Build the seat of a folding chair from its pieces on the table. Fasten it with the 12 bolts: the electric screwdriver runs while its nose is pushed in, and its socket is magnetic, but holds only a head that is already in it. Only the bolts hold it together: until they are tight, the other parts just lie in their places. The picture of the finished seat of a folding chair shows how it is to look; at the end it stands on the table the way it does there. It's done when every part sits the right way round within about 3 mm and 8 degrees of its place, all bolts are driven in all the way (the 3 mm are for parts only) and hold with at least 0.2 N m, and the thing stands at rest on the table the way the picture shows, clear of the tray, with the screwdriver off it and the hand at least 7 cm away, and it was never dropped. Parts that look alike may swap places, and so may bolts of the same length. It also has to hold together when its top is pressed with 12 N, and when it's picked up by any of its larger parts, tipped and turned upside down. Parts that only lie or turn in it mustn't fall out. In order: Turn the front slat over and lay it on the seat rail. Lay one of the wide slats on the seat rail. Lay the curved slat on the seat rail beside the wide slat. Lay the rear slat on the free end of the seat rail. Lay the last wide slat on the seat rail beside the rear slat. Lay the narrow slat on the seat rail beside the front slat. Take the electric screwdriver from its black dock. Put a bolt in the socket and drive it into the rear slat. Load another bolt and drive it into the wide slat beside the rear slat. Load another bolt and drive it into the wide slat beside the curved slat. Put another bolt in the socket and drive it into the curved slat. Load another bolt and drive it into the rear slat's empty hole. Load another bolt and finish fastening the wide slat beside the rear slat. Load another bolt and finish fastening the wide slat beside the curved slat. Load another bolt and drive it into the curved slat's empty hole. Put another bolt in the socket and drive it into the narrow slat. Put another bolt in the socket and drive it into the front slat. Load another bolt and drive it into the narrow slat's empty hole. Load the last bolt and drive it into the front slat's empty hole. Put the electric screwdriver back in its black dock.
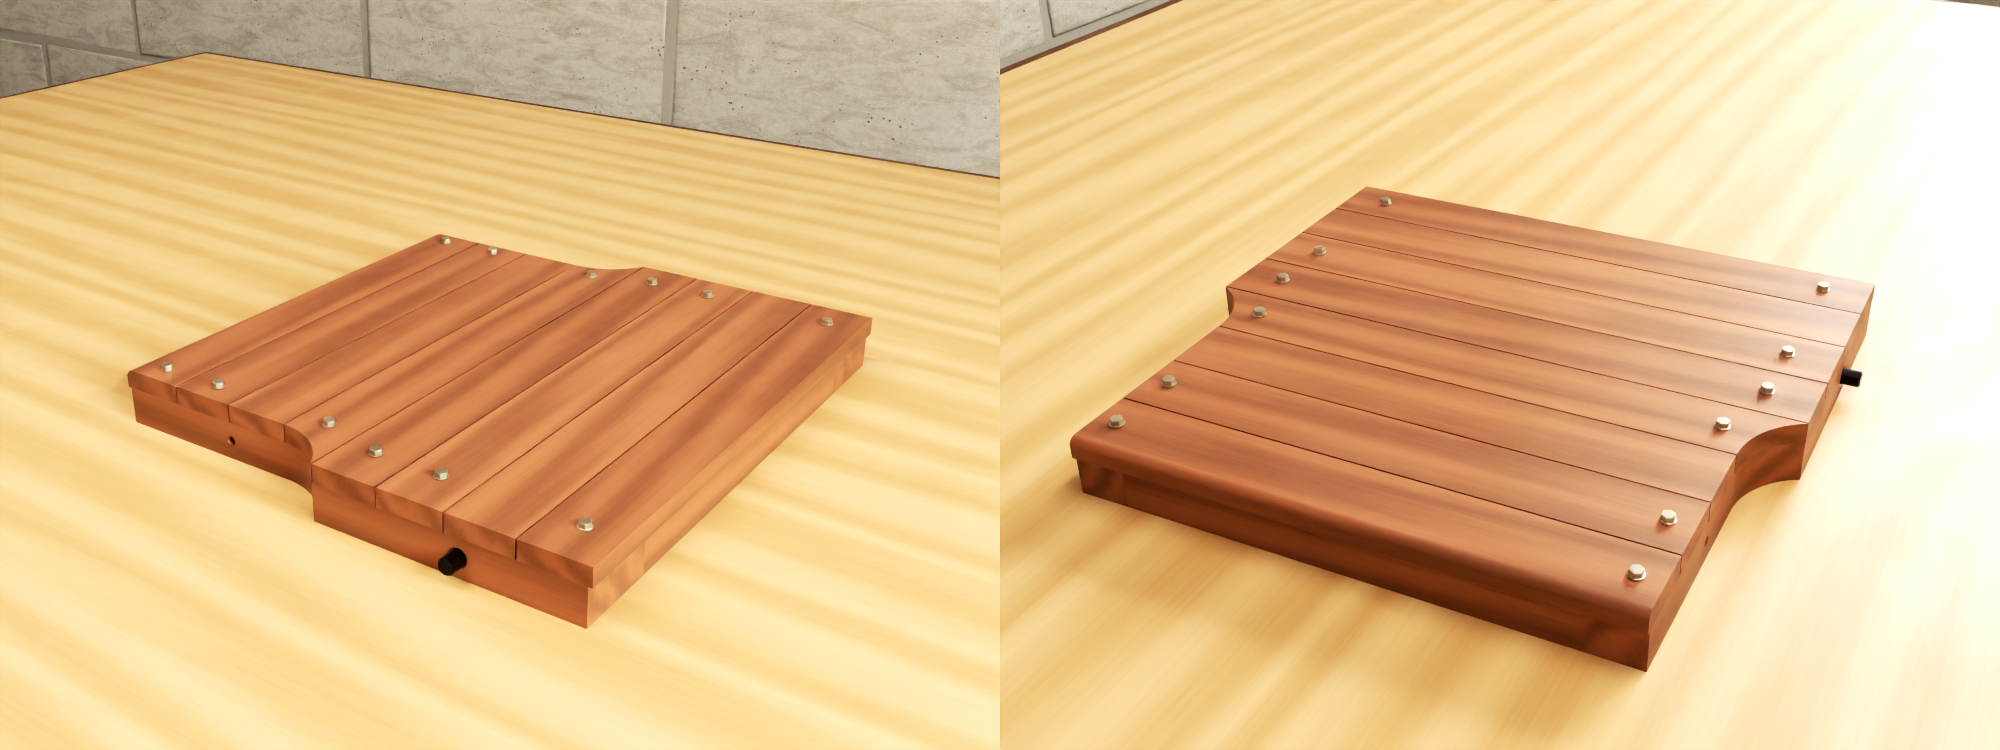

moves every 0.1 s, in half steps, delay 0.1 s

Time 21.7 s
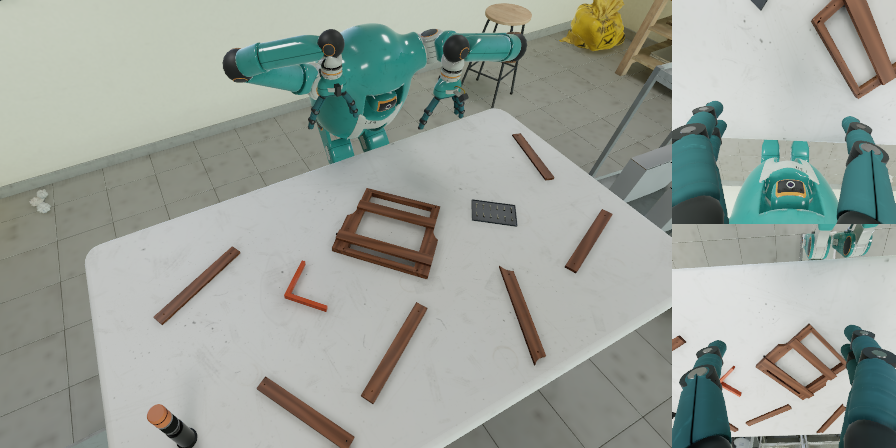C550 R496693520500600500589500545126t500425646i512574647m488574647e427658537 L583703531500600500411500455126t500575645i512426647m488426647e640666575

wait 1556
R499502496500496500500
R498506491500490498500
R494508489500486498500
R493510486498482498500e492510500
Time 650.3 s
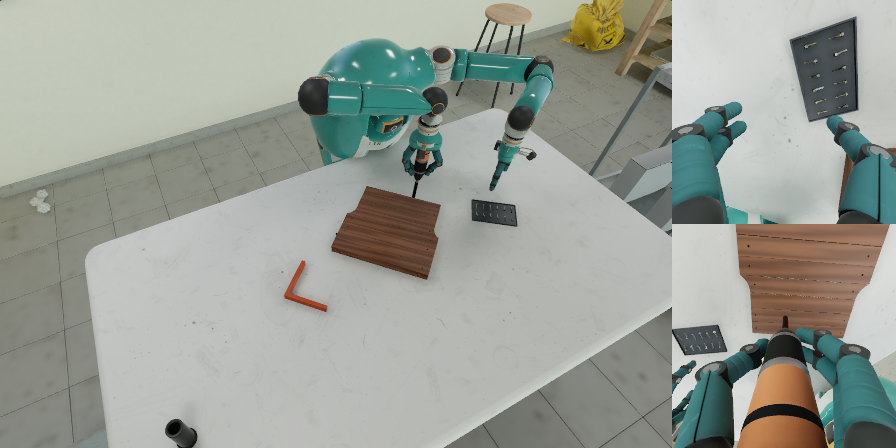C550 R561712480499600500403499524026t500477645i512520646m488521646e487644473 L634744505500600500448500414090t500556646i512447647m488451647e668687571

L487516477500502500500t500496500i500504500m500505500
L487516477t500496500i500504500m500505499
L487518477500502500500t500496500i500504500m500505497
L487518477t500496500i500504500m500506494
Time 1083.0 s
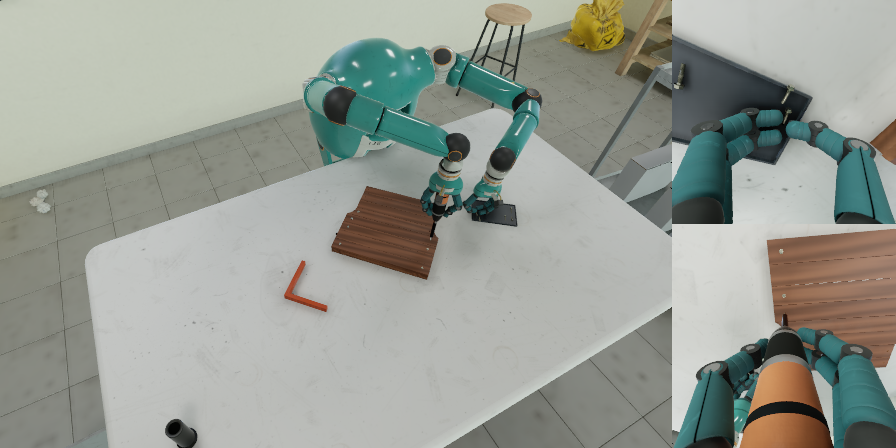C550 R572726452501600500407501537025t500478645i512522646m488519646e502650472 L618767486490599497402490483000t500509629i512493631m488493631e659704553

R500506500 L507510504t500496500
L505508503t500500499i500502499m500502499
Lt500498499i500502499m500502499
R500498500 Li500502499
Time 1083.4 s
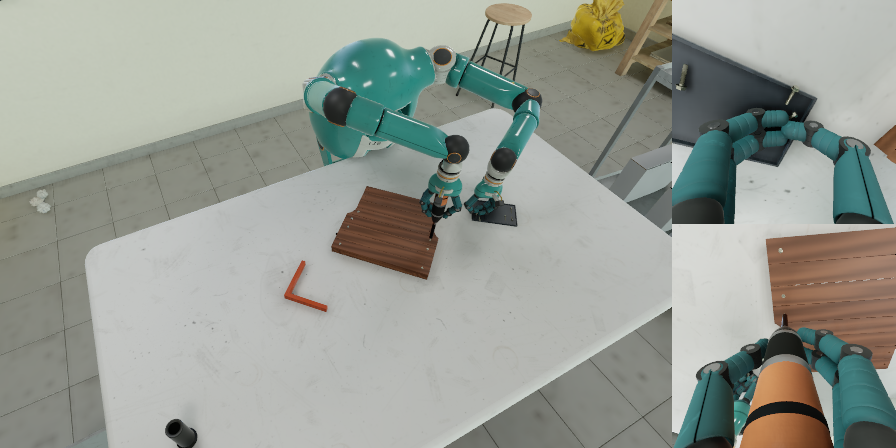C550 R572727452501600500407500537025t500478645i512522646m488519646e502650472 L619768486490599497402490482000t500507628i512496630m488497630e660704554

hold
hold
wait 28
R500500500 L502504502
R500504500 L502500502
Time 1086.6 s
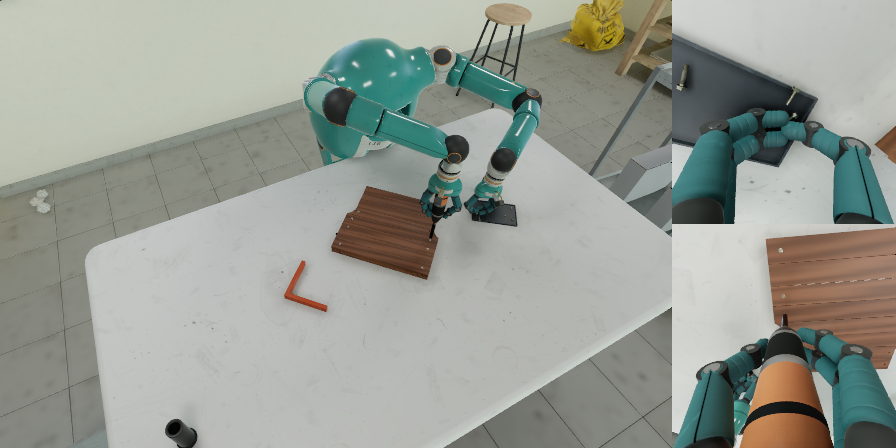C550 R572727452501600500407501537025t500478645i512522646m488519646e502650472 L619768486490599497402490482000t500506628i512497630m488497629e660704554

R500506500 L502496502
R500508500 L500490502
R500508500 L500480502m500502499
R500506500 L500472502
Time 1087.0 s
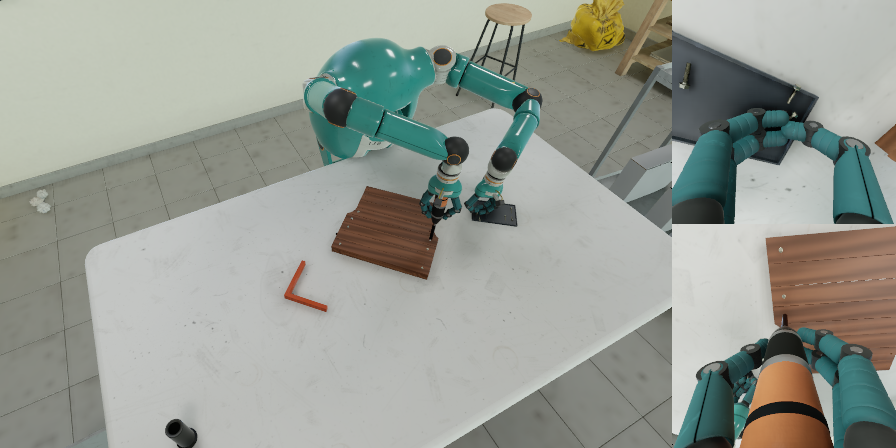C550 R572729452501600500407501537025t500478645i512522646m488519646e503651471 L619766487490599497402490482000t500506629i512496630m488497630e660703554

R500508500 L493464503499502504500
R500512500 L487456503496506507500
R498516500 L480452508491510514500
R498518500i500486496 L471452512485512521500
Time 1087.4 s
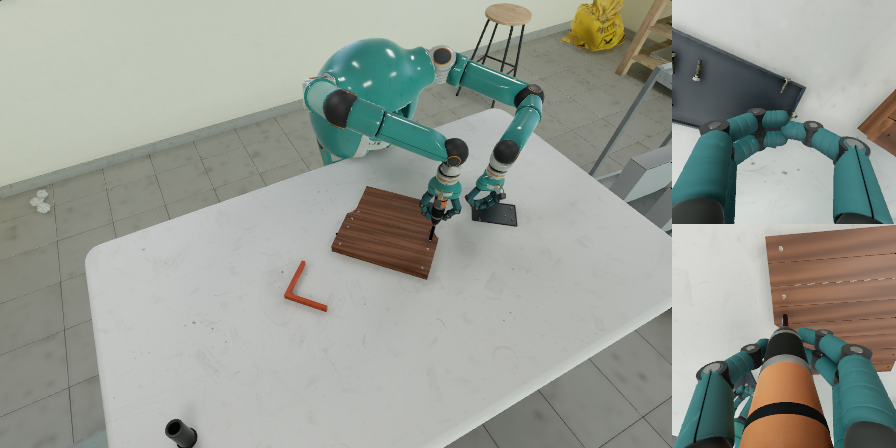C550 R573730452501600500407501537025t500478645i512522646m488519646e503652471 L617758487486599496402486486000t500506629i512496630m488497630e662700556

R500518500t500515494 L457454517477516530500
L448456524472520535500
L442462524469524538500
R498516500 L438468521467524540500
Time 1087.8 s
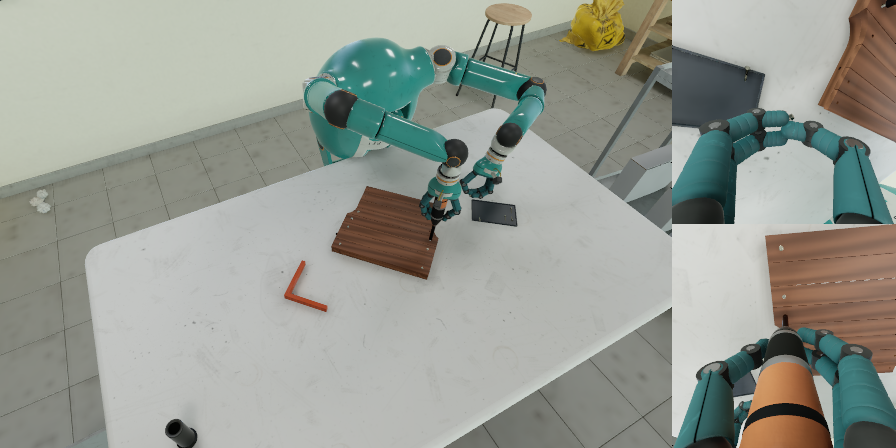C550 R573730452501600500407501537025t500479645i512522646m488519646e503652471 L606748492463591481407463503000t500506629i512496630m488497630e666701568

R498516500 L443478518465520538500e514520556
L451484516469516532500
L463490512476512526500
R498516500i500486495 L472494508484508517500
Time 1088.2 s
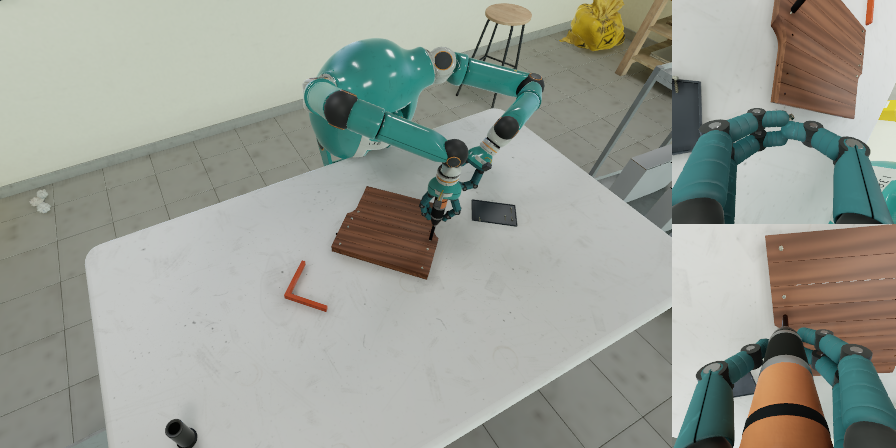C550 R573731452501600500407501537025t500479645i512522646m488519646e503652471 L594742495439573469421445527000t500506629i512496630m488497630e669705578

L485498505492504510500
hold
Rt500516494i500485496m500490497
R498516500i500485495
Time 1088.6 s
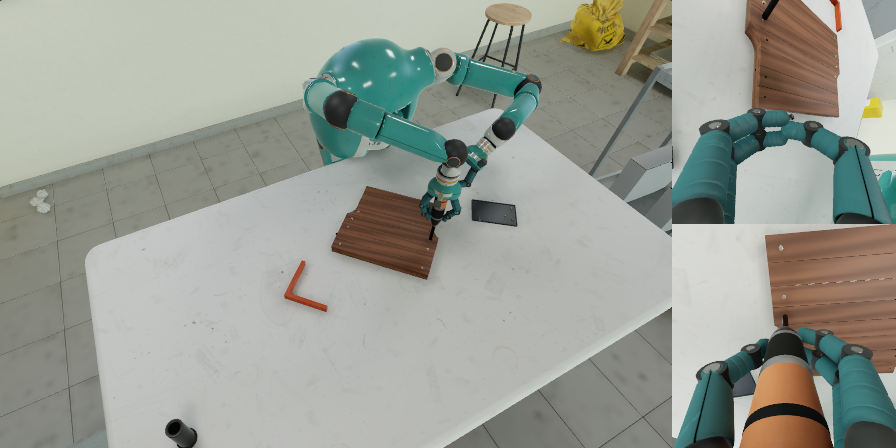C550 R573731452501600500407501537025t500479645i512522646m488519646e503652471 L591742497434567466425442532000t500506629i512496630m488497630e669707580

hold
hold
R498516500
hold
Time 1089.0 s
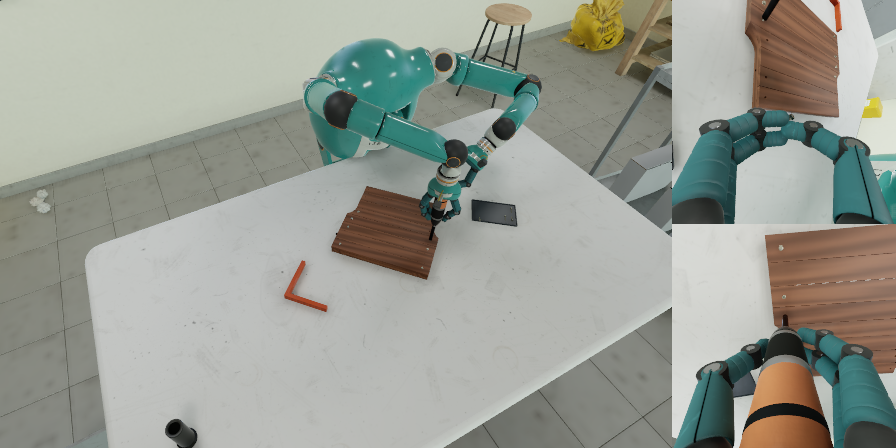C550 R573731452501600500407501537025t500479645i512522646m488519646e503652471 L591742496434567466425442532000t500506629i512496630m488497630e669707580

hold
hold
hold
hold
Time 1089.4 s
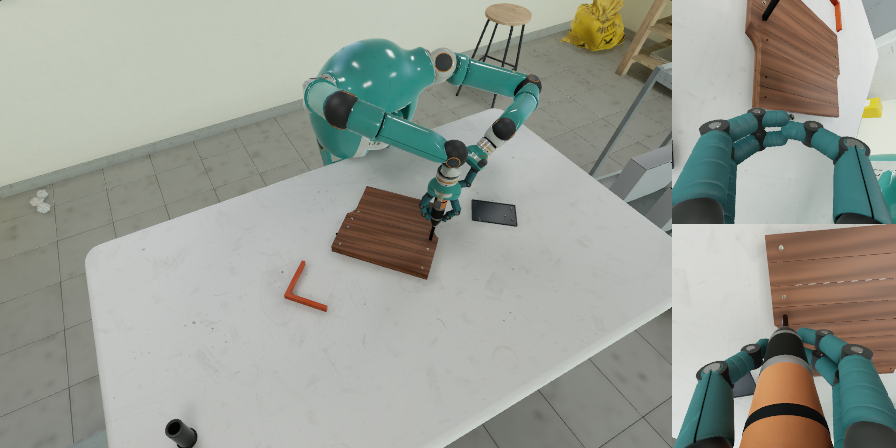C550 R573731452501600500407501537025t500479645i512522646m488519646e503653471 L591742496434567466425442532000t500506629i512496630m488497630e669707580

R498516500
hold
hold
hold
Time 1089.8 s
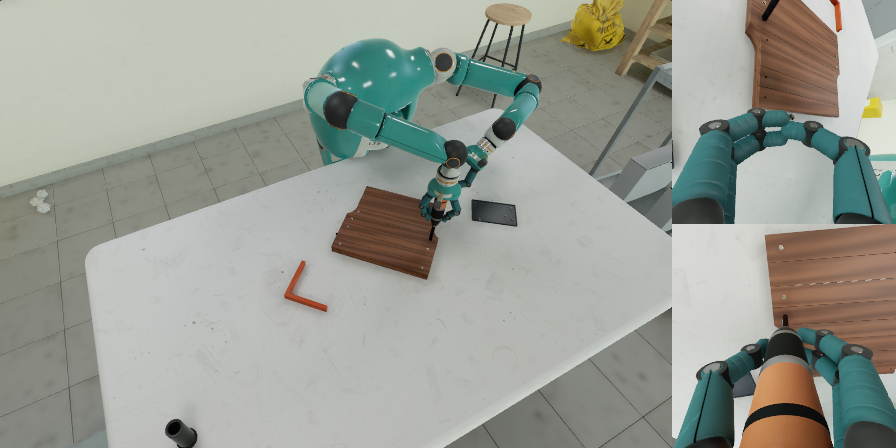C550 R573731452501600500407501537025t500479645i512522646m488519646e503653471 L591742496434567466425442532000t500506629i512496630m488497630e669707580

hold
R498516500
hold
hold
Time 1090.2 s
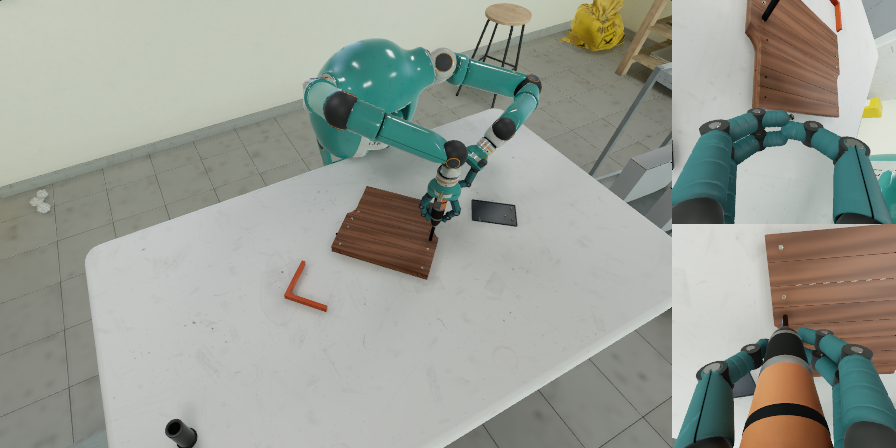C550 R573731452501600500407501537025t500479645i512522646m488519646e503653471 L591742496434567466425442532000t500506629i512496630m488497630e669707580

R498516500
hold
hold
R498516500
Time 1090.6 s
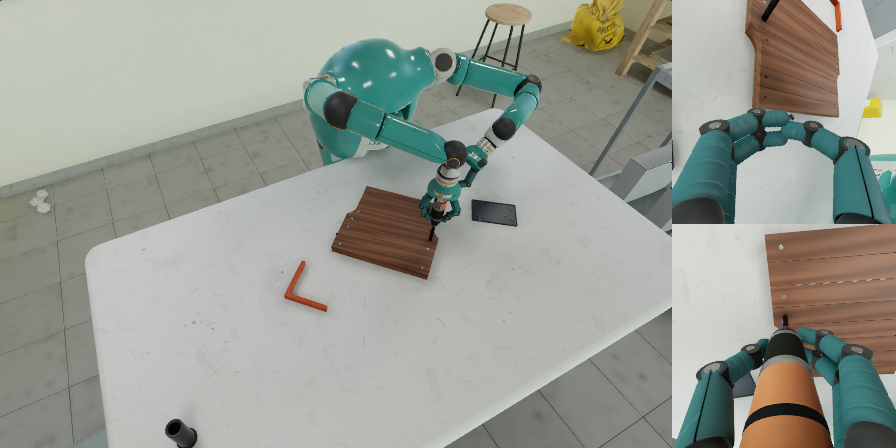C550 R573732452501600500407501537025t500479645i512522646m488519646e503653471 L591742496434567466425442532000t500506629i512496630m488497630e669707580

hold
hold
hold
hold
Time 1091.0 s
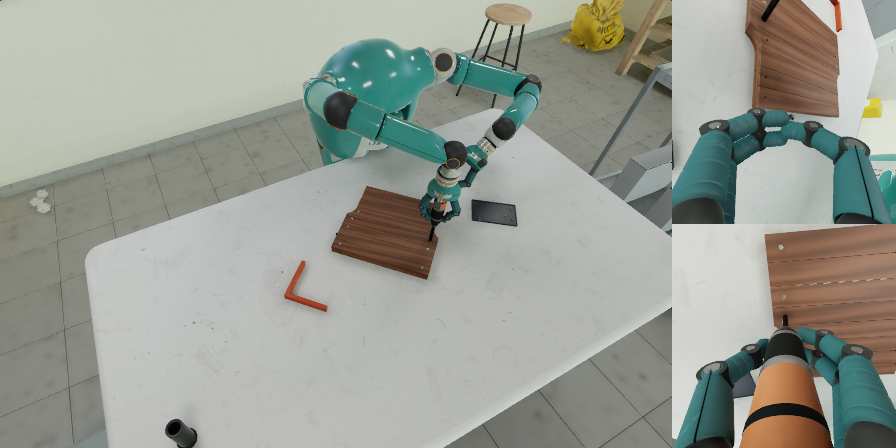C550 R573732452501600500407501537025t500479645i512522646m488519646e503653471 L591742496434567466425442532000t500506629i512496630m488497630e669707580

R500516500
hold
hold
hold
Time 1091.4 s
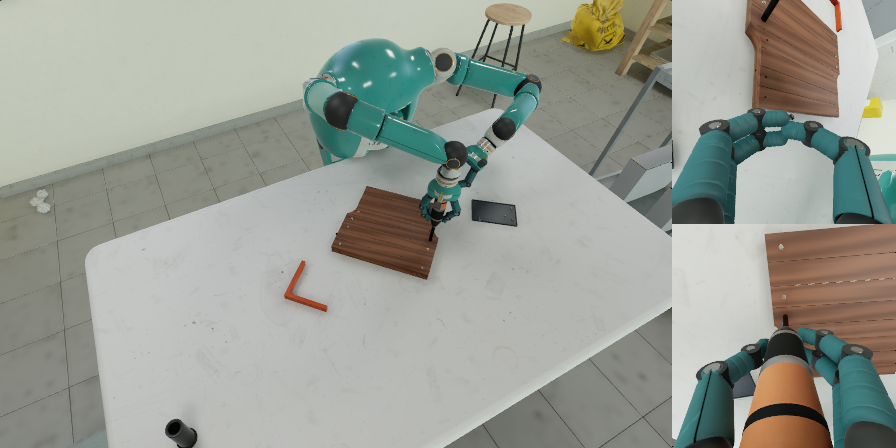C550 R573732452501600500407501537025t500479645i512522646m488519646e503653471 L591742496434567466425442532000t500506629i512496630m488497630e669707580

hold
hold
hold
hold
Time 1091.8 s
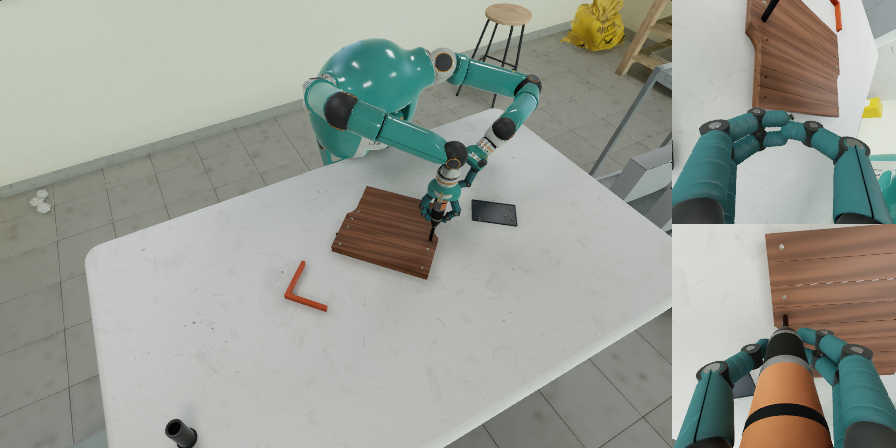C550 R573732452501600500407501536025t500479645i512522646m488519646e503653471 L591742496434567466425442532000t500506629i512496630m488497630e669707580

hold
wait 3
R498512500502498500500
R498506502502496500500
R498498502500496500500
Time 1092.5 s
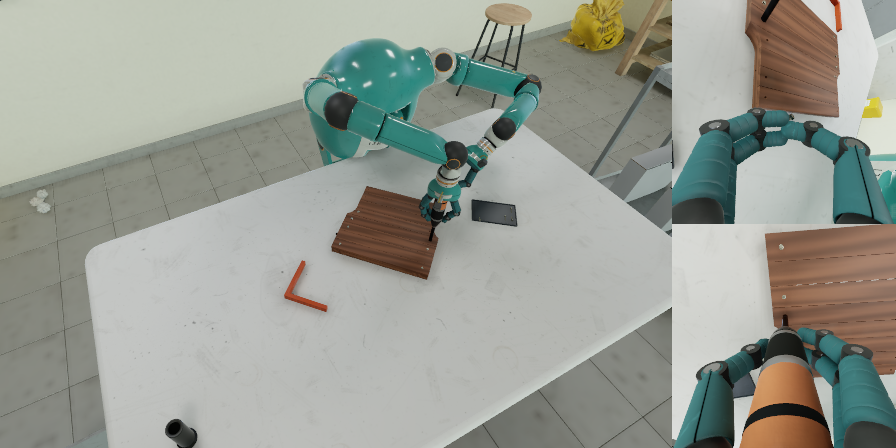C550 R573732452500600500406500535025t500478645i512522646m488519646e503653471 L591742496434567466425442532000t500506629i512496630m488497630e669707580

R498494502t500517493
R498492502
R500490500
R500486500
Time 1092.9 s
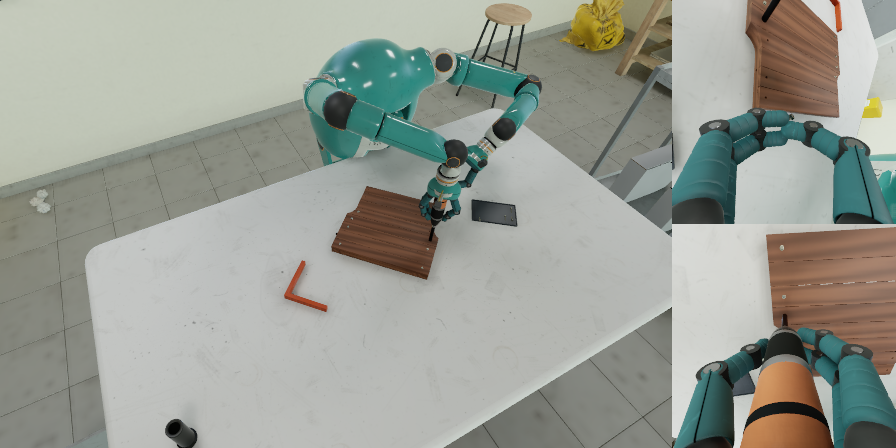C550 R572731452501600500406500534025t500478645i512522646m488519646e502653471 L591742496434567467425442532000t500506629i512496630m488497630e669707580

Ri500486496
Rt500516494
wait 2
Rm500491497
hold
